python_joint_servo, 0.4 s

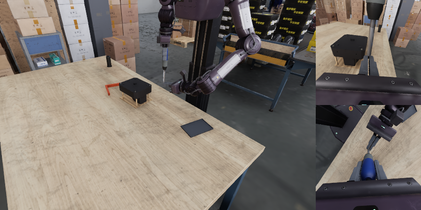R joints 108 -5 -117 110 -57 7 68, 317 58 1069, 0 -1 -100, 71 70 0, 30. L joints -10 30 -21 77 -61 25 165, 315 68 904, 17 -96 -21, -99 -17 0, 2. Torso joints 920. Base. Camera 962 785 1394, -53 -64 -55, -78 63 1
right.servo_j([1.885, -0.080, -2.050, 1.917, -1.001, 0.130, 1.180])
right.gripper.move(0.030)
left.servo_j([-0.167, 0.524, -0.362, 1.342, -1.073, 0.445, 2.871])
left.gripper.move(0.002)
torso.move(0.920)
base.move(0.000, 0.000, 0.000)

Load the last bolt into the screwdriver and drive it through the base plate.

right.servo_j([1.919, -0.092, -2.074, 1.923, -0.958, 0.153, 0.904])
right.gripper.move(0.000)
left.servo_j([-0.167, 0.524, -0.362, 1.343, -1.073, 0.445, 2.872])
left.gripper.move(0.005)
